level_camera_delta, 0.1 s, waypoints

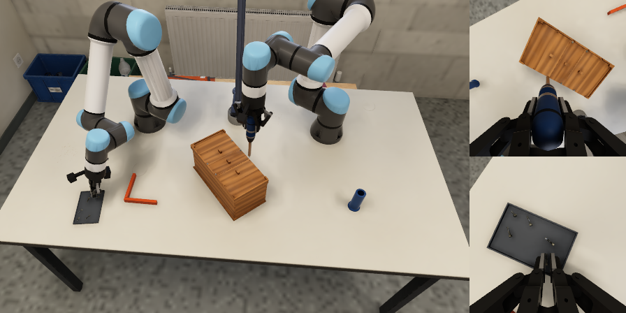R -551 1150 742, -30 94 -16, -46 1 89, 7. L 61 849 819, -1 100 -1, -89 0 45, 34. Camera 1197, 0 78 63, 100 0 0

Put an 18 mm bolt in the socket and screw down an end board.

R499505499500500500501 L501507502500500500490
